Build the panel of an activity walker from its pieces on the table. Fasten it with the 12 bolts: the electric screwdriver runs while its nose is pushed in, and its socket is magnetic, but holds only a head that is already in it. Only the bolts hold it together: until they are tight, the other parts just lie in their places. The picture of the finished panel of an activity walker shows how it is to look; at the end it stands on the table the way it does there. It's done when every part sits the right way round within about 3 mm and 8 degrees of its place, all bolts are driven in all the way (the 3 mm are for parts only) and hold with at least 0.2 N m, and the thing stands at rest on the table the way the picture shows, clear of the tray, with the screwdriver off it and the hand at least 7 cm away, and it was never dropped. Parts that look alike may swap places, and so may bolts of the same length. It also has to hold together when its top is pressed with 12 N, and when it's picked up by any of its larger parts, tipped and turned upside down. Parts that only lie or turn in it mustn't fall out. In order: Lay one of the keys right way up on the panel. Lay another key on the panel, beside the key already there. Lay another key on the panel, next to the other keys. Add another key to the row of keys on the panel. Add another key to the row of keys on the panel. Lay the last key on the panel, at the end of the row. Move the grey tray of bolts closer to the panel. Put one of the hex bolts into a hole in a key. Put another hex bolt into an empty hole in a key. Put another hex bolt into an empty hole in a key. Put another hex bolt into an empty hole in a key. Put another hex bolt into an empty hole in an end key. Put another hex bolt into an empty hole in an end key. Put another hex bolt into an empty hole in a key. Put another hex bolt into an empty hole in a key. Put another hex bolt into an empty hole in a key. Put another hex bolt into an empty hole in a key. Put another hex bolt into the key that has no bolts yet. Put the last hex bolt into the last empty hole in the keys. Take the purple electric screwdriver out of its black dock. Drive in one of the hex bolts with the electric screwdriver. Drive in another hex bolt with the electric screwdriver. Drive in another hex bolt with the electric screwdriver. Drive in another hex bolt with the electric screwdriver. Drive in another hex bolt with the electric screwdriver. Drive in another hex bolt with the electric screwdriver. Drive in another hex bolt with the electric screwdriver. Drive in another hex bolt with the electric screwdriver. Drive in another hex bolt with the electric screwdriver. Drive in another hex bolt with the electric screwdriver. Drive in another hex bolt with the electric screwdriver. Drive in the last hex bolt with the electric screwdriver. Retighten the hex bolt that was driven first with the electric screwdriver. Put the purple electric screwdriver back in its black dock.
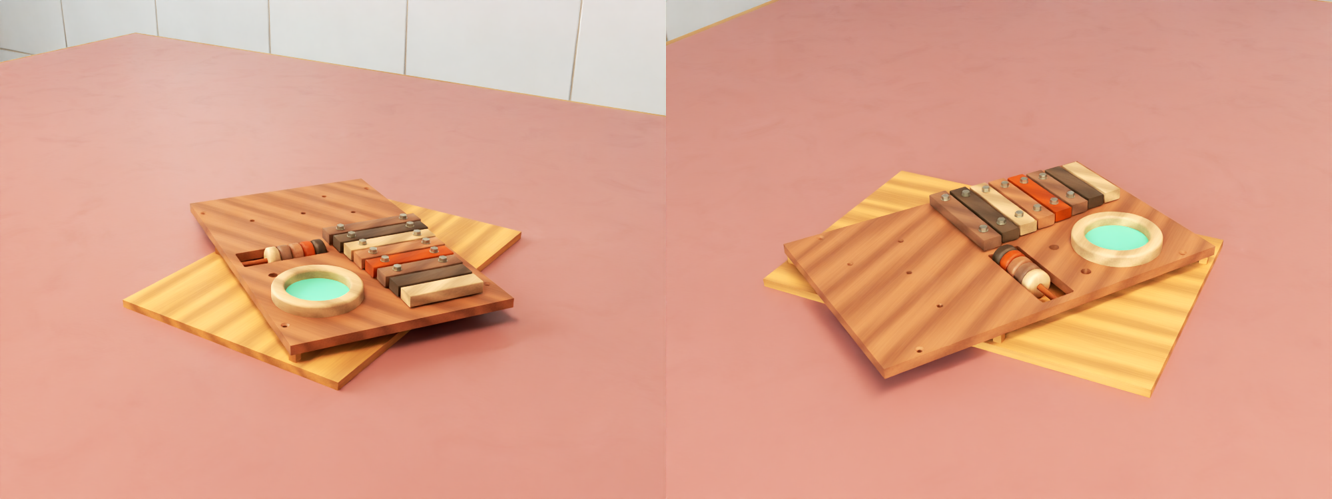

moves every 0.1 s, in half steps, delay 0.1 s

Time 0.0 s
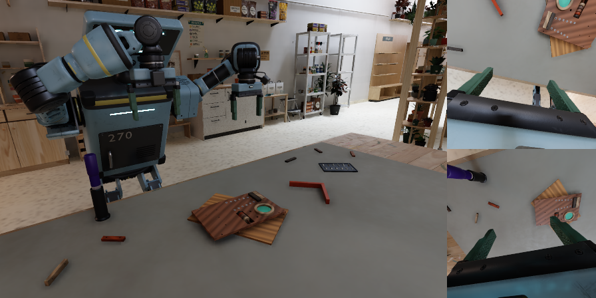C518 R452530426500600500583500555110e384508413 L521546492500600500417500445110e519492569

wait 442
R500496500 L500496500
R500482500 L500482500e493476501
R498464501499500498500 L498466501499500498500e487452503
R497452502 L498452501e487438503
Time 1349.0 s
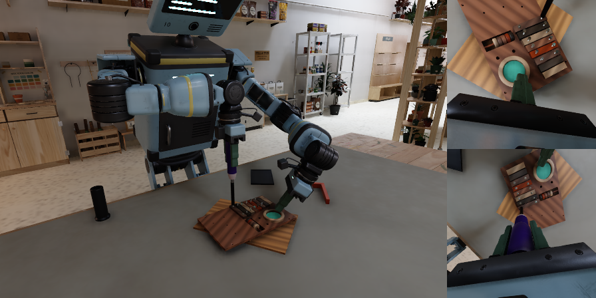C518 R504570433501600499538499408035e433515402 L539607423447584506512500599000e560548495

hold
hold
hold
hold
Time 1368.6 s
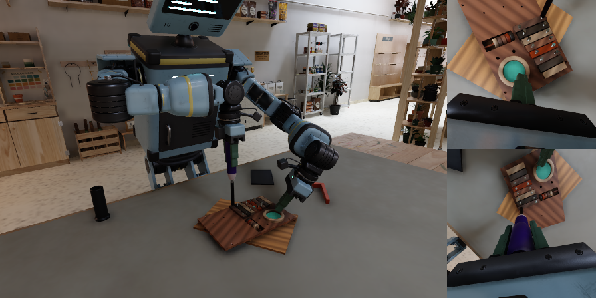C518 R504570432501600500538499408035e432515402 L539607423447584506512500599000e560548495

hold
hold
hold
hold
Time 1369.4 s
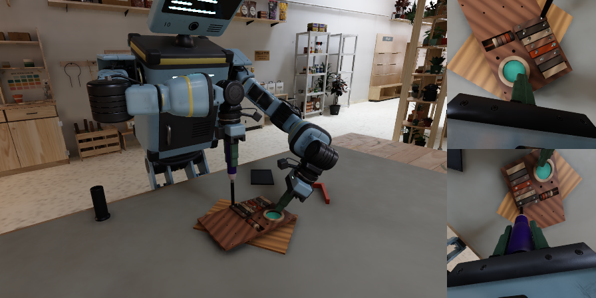C518 R504570432501600500538499408035e432515402 L539607423447584506512500599000e560548495

hold
hold
hold
hold
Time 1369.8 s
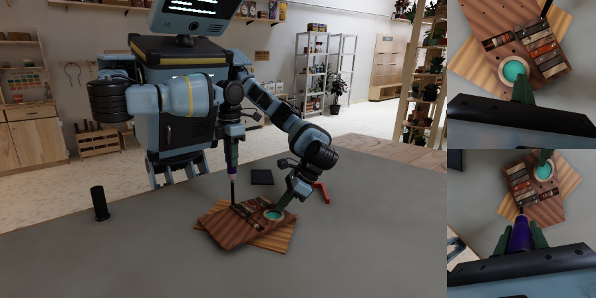C518 R504570433501600500538499408035e432515402 L539607423447584506512500599000e560548495

hold
hold
hold
hold
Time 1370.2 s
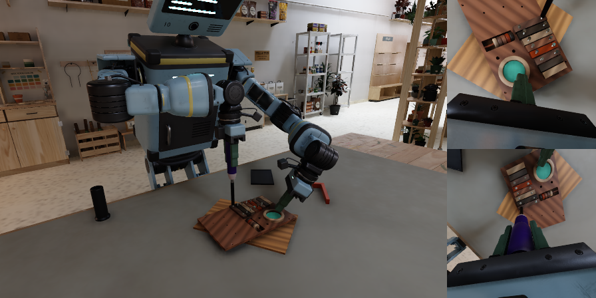C518 R504570432501600500538499408035e432515402 L539607423447584506512500599000e560548495

hold
hold
hold
hold
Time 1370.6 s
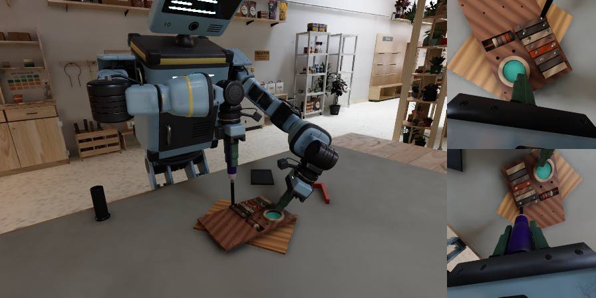C518 R504570432501600500538499408035e432515402 L539607423447584506512500599000e560548495

hold
hold
hold
hold
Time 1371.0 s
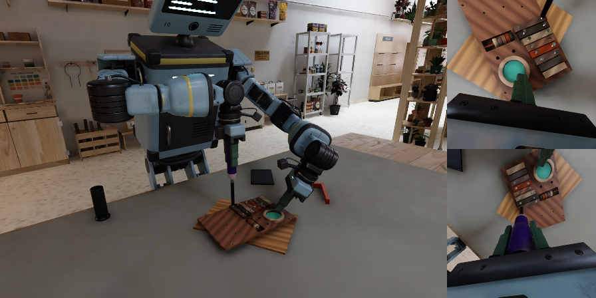C518 R504570432501600500538499408035e432515402 L539607423447584506512500599000e560548495

hold
hold
hold
hold
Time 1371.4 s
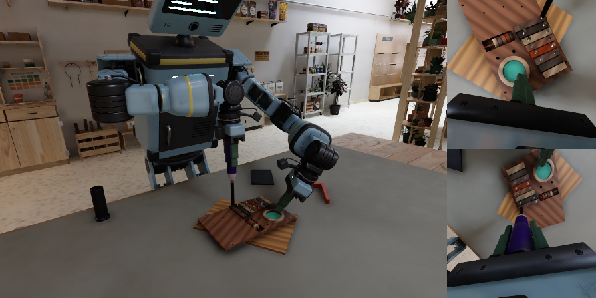C518 R504570432501600500538499408035e432515402 L539607423447584506512500599000e560548495

hold
hold
hold
hold
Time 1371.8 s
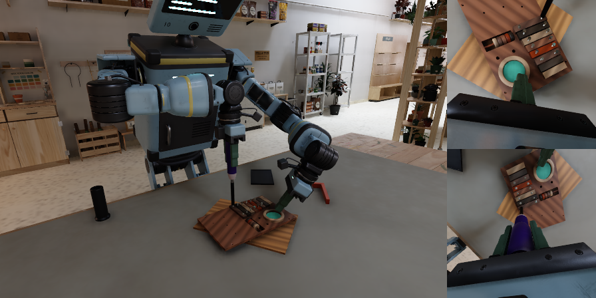C518 R504570432501600500538499408035e432515402 L539607423447584506512500599000e560548495

hold
hold
hold
hold
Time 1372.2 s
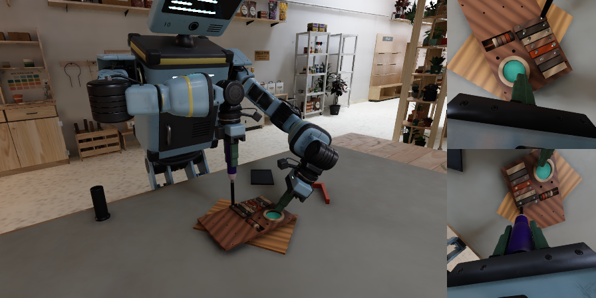C518 R504570432501600500538499408035e432515402 L539607423447584506512500599000e560548495

hold
hold
hold
hold
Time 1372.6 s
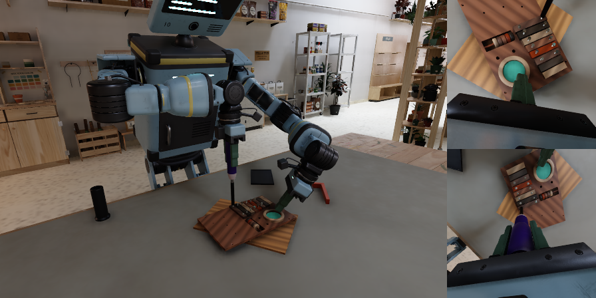C518 R504570432501600500538499408035e432515402 L539607423447584506512500599000e560548495

hold
hold
hold
hold
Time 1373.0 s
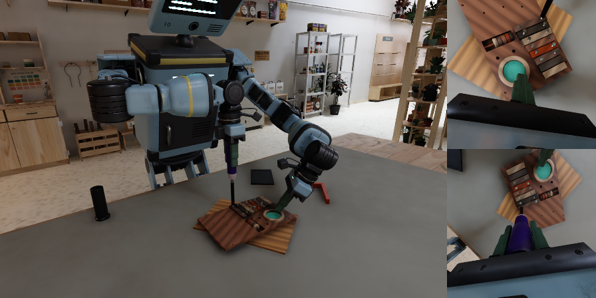C518 R504570432501600500538499408035e432515402 L539607423447584506512500599000e560548495

hold
hold
hold
hold
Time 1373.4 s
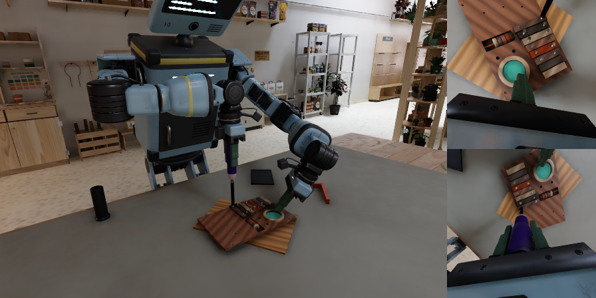C518 R504570432501600500538499408035e432515402 L539607423447584506512500599000e560548495

hold
hold
hold
hold
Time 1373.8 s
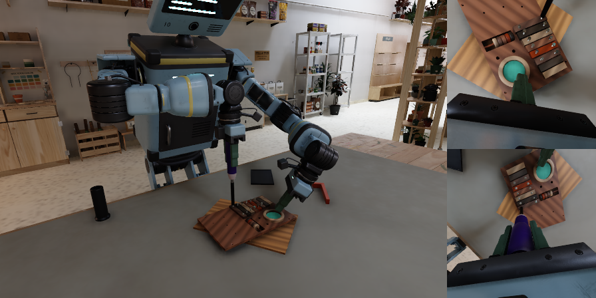C518 R504570432501600500538499408035e432515402 L539607423447584506512500599000e560548495

hold
hold
hold
hold
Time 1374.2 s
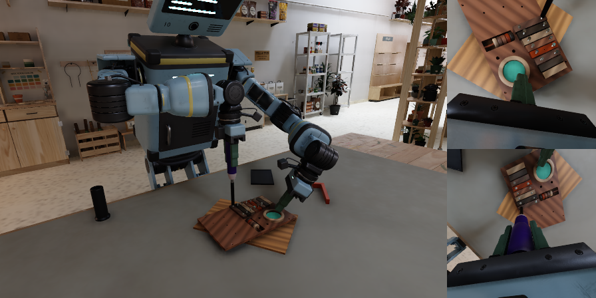C518 R504570432501600500538499408035e432515402 L539607423447584506512500599000e560548495

hold
hold
hold
hold
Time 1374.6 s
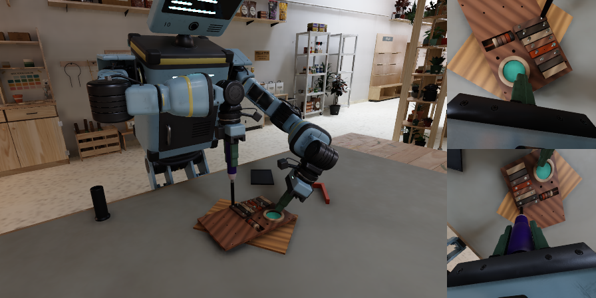C518 R504570432501600500538499408035e432515402 L539607423447584506512500599000e560548495

hold
hold
hold
hold
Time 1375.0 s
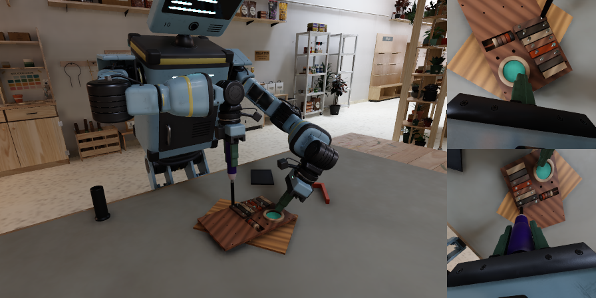C518 R504570432501600500538499408035e432515402 L539607423447584506512500599000e560548495

hold
hold
hold
hold
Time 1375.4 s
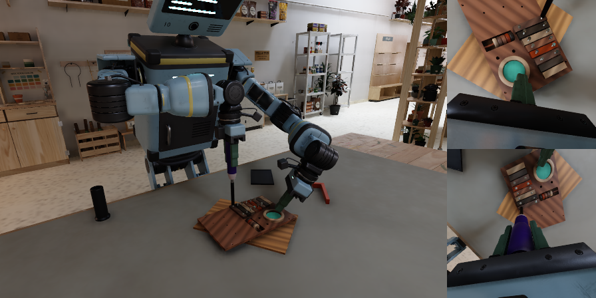C518 R504570432501600500538499408035e432515402 L539607423447584506512500599000e560548495

hold
hold
hold
hold
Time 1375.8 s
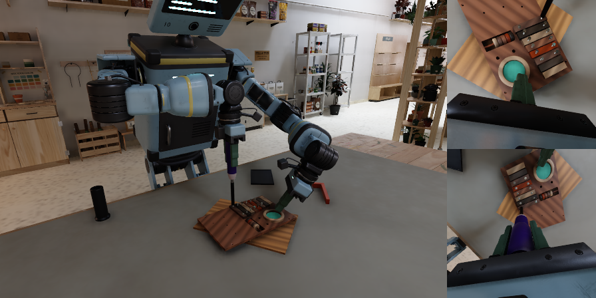C518 R504570432501600500538499408035e432515402 L539607423447584506512500599000e560548495

hold
hold
hold
hold
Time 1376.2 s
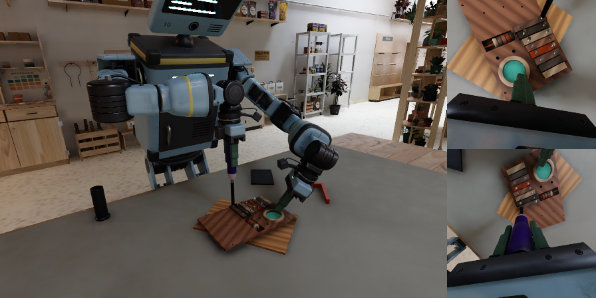C518 R504570432501600500538499408035e432515402 L539607423447584506512500599000e560548495

hold
hold
hold
hold
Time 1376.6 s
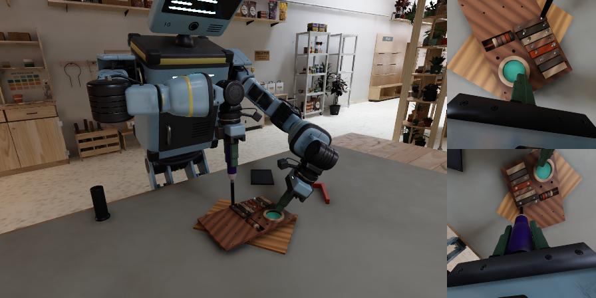C518 R504570432501600500538499408035e432515402 L539607423447584506512500599000e560548495

hold
hold
hold
hold
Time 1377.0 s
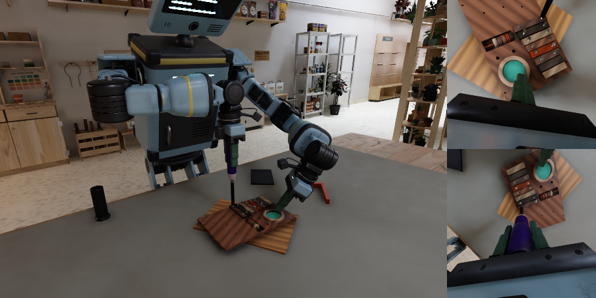C518 R504570432501600500538499408035e432515402 L539607423447584506512500599000e560548495

hold
hold
hold
hold
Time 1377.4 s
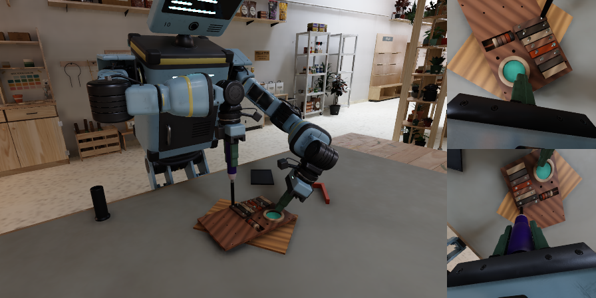C518 R504570432501600500538499408035e432515402 L539607423447584506512500599000e560548495

hold
hold
hold
hold
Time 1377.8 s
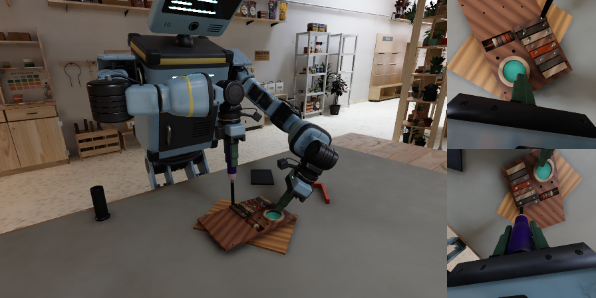C518 R504570432501600500538499408035e432515402 L539607423447584506512500599000e560548495

hold
hold
hold
hold
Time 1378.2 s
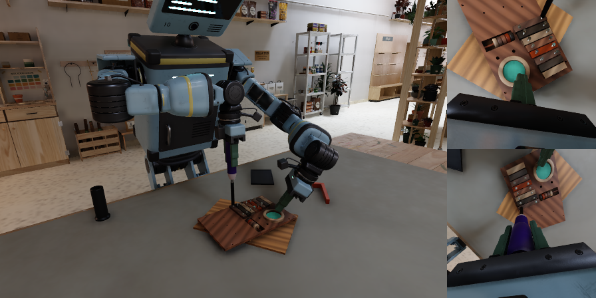C518 R504570432501600500538499408035e432515402 L539607423447584506512500599000e560548495

hold
hold
hold
hold
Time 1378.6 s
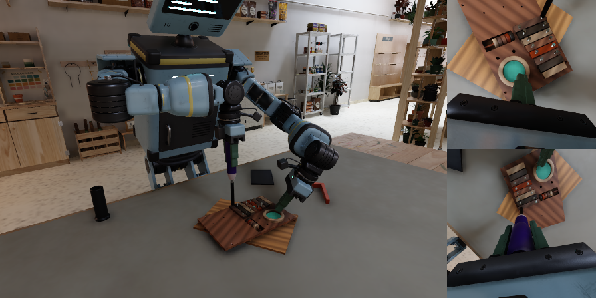C518 R504570432501600500538499408035e432515402 L539607423447584506512500599000e560548495

hold
hold
hold
hold
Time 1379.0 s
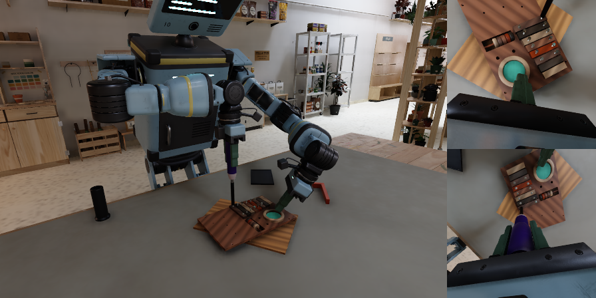C518 R504570432501600500538499408035e432515402 L539607423447584506512500599000e560548495

hold
hold
hold
hold
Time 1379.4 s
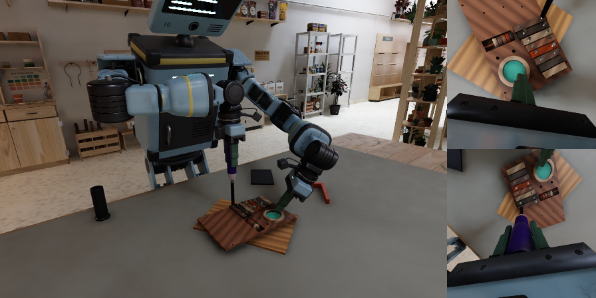C518 R504570432501600500538499408035e432515402 L539607423447584506512500599000e560548495

hold
hold
hold
hold
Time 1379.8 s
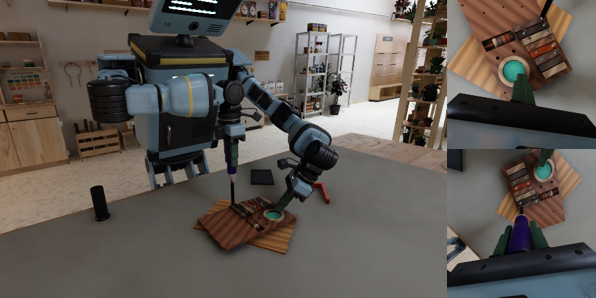C518 R504570432501600500538499408035e432515402 L539607423447584506512500599000e560548495

hold
hold
hold
hold
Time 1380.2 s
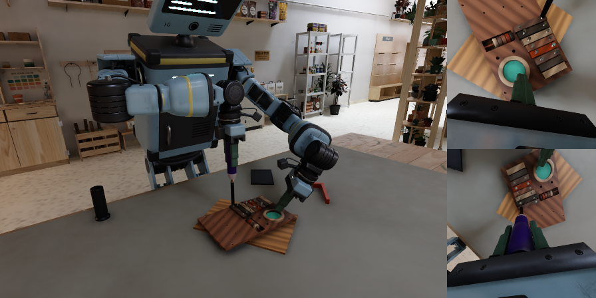C518 R504570432501600500538499408035e432515402 L539607423447584506512500599000e560548495

hold
hold
hold
hold
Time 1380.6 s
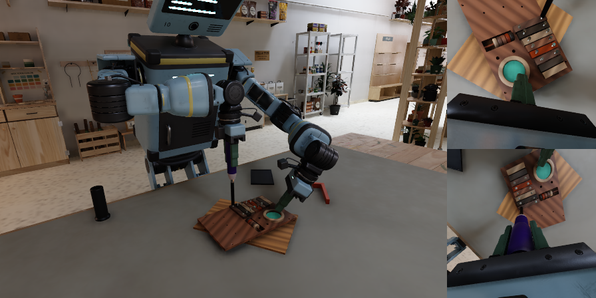C518 R504570432501600500538499408035e432515402 L539607423447584506512500599000e560548495

hold
hold
hold
hold
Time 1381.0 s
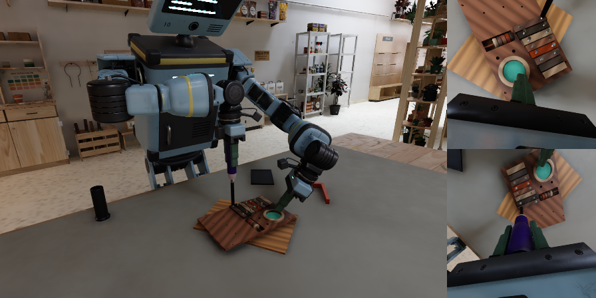C518 R504570432501600500538499408035e432515402 L539607423447584506512500599000e560548495

hold
hold
hold
hold
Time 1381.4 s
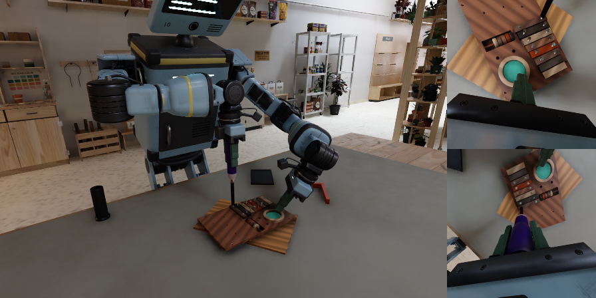C518 R504570432501600500538499408035e432515402 L539607423447584506512500599000e560548495

hold
hold
hold
hold
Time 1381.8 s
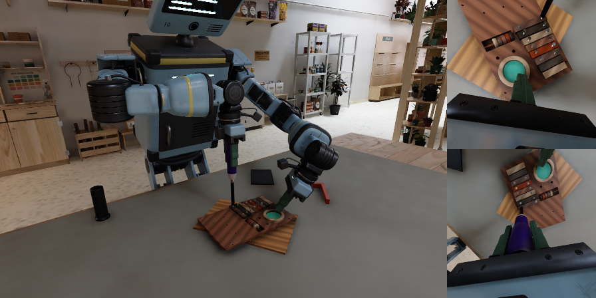C518 R504570432501600500538499408035e432515402 L539607423447584506512500599000e560548495

hold
hold
hold
hold
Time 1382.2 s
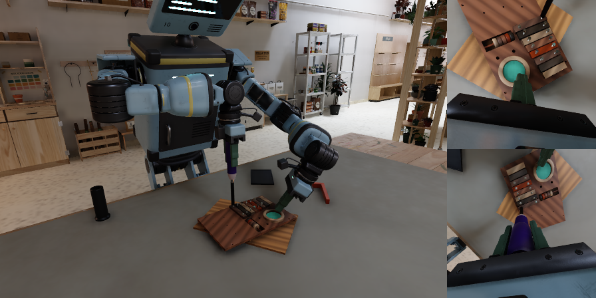C518 R504570432501600500538499408035e432515402 L539607423447584506512500599000e560548495

hold
hold
R502504499
R502506499
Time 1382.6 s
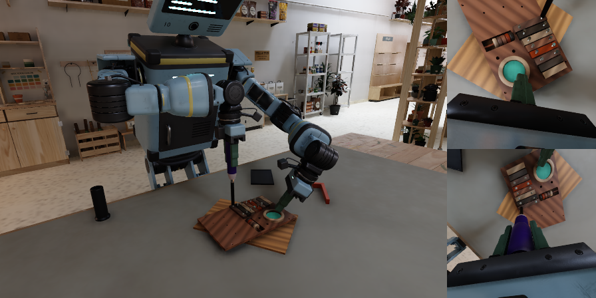C518 R504570432501600500538499408035e432515402 L539607423447584506512500599000e560548495

R502508499
R502510499
R502510499
hold
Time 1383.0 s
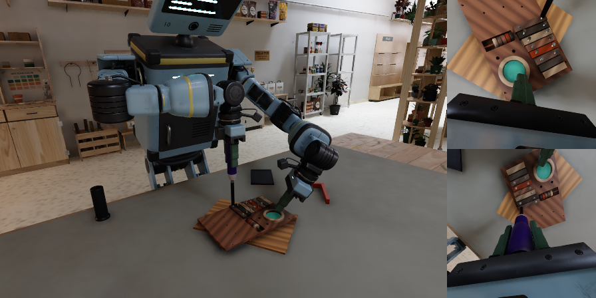C518 R504571433501600500538499408035e433515402 L539607423447585506512500599000e560548495

hold
R500508497
hold
hold
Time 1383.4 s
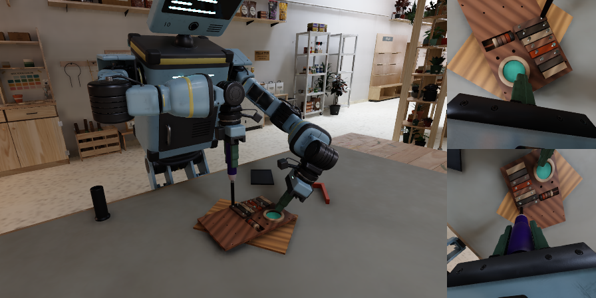C518 R504571433501600500538499408035e433515402 L539607423447585506512500599000e560548495

R502508499
hold
hold
hold
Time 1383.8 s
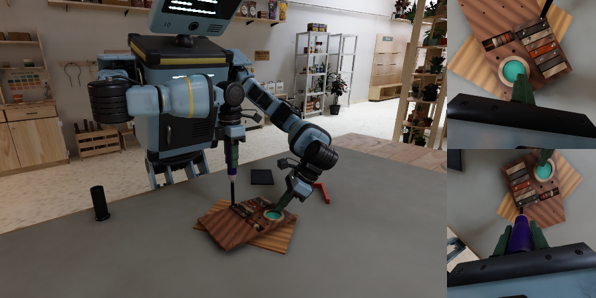C518 R504571433501600500538499408035e433515402 L539607423447585506512500599000e560548495

hold
hold
R502508499
hold
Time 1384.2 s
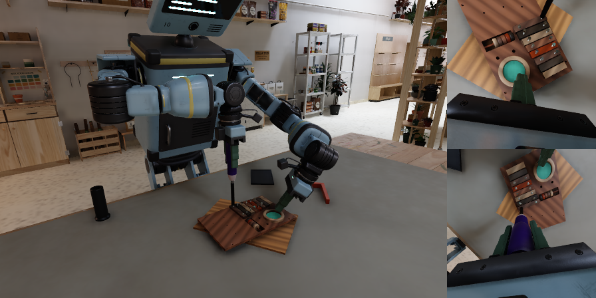C518 R504571433501600500538499408035e433515402 L539607423447585506512500599000e560548495

hold
R500508497
hold
hold
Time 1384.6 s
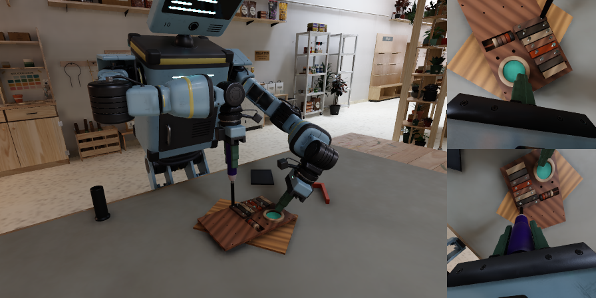C518 R504572432501600500538499408035e433515402 L539607423447585506512500599000e560548495

R502508499
hold
hold
hold
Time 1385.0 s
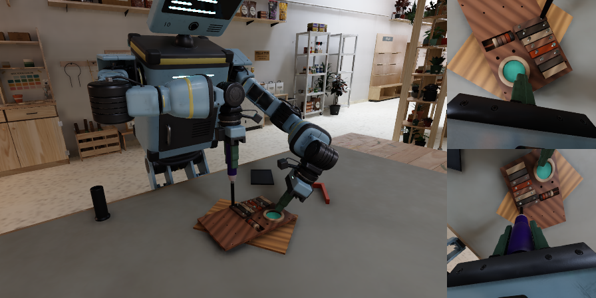C518 R504572432501600500538499408035e433515402 L539607423447585506512500599000e560548495

R502508499
hold
hold
hold
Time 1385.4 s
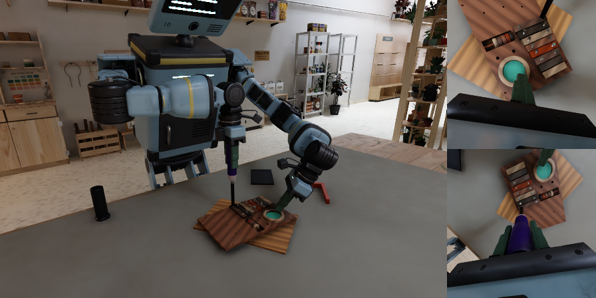C518 R504572433501600500538499408035e433515402 L539607423447585506512500599000e560548495

R500508497
hold
hold
R502508499
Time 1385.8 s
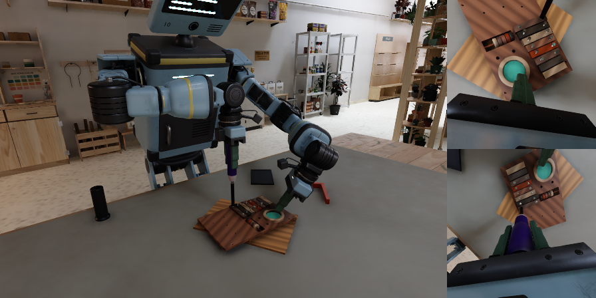C518 R504572432501600500538499408035e433516402 L539607423447585506512500599000e560548495

hold
R500510500
hold
hold
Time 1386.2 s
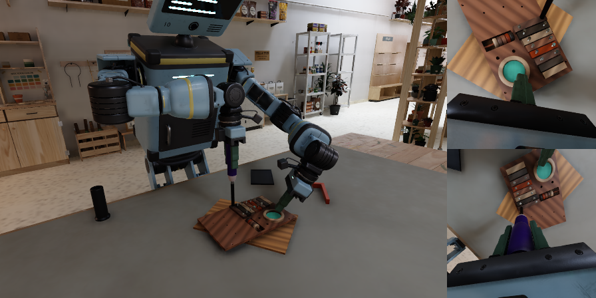C518 R504572433501600499538499408035e433516402 L539607423447585506512500599000e560548495

hold
hold
R502508499
hold
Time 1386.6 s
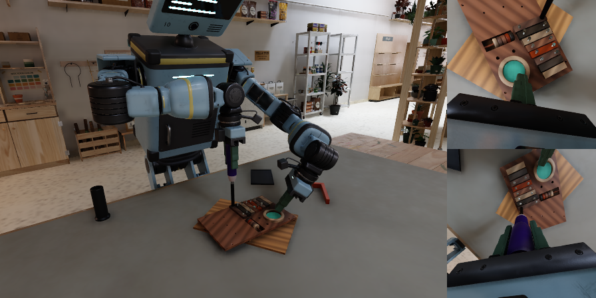C518 R504572433501600499538499408035e433516402 L539607423447585506512500599000e560548495

hold
hold
R502508499
hold
